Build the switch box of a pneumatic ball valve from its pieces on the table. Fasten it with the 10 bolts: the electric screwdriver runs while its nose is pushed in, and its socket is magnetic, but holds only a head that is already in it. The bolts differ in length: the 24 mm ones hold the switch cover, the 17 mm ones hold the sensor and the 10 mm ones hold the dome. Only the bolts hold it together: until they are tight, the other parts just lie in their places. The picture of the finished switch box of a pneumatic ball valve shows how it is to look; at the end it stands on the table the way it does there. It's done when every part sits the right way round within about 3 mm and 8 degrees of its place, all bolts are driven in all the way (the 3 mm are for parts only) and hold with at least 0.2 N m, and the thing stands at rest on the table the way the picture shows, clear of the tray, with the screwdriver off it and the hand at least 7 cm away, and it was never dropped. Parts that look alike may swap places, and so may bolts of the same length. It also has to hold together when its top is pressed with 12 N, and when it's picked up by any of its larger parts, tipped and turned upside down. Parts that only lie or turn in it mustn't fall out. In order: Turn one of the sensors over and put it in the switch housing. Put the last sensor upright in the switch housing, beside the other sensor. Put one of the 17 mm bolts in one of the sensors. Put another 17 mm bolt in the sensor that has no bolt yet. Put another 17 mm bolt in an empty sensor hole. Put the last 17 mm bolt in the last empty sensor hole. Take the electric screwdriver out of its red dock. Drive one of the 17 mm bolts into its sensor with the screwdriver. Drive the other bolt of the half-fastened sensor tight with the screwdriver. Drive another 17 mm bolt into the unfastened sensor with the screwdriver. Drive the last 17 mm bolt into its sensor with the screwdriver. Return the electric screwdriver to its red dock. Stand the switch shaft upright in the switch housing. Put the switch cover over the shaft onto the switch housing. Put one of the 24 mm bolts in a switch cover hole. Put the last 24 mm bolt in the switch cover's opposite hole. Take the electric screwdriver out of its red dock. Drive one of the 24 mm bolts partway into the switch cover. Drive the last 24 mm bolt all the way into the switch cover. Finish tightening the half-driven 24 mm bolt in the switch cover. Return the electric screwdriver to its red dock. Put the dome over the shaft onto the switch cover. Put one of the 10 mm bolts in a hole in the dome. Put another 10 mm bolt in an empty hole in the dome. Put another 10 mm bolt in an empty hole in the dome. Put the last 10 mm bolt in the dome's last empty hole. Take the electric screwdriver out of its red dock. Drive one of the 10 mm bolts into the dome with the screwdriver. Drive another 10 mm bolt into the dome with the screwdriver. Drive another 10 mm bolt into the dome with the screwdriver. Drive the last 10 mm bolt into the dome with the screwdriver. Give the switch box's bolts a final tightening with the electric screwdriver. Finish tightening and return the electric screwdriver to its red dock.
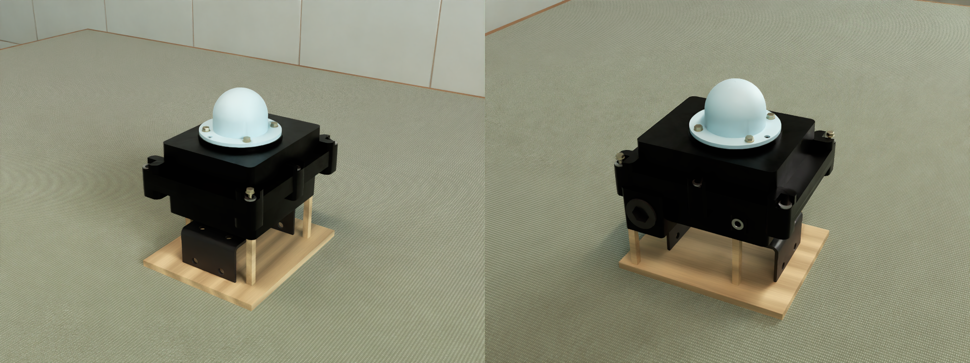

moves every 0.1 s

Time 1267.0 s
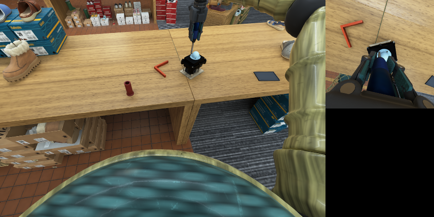C553 R546599464501600500599499515031e596533355

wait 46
R499499499
R499500497
R500500495
R500501496
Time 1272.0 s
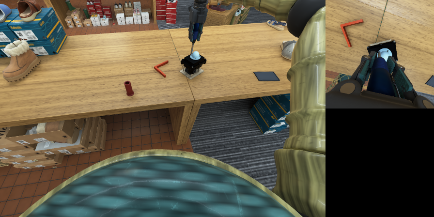C553 R546600463501600500599499515031e597533355

R500501498
R500502500
R500502500
hold
